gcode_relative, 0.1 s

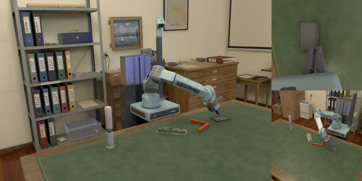R 625 158 67, 2 59 -80, 100 -5 -2, 6. Base. Camera 1636 -1056 608, -84 49 -24, 51 86 -4

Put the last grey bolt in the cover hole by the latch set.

G91 G1 X2.1 Y-22.1 Z2.3 A-4.1 B0.3 C-2.9 S3.7
